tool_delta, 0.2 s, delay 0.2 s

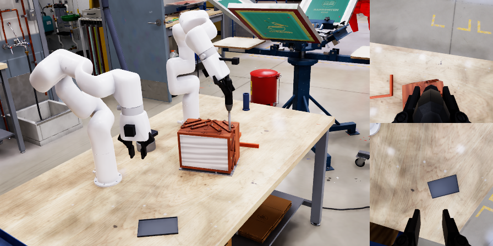R -209 617 1229, 0 100 0, 97 0 -23, 34. L 145 509 1553, 45 86 -23, -46 0 -89, 34. Camera 907, -3 39 92, 100 7 0

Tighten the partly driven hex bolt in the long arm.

L499500502500500500466
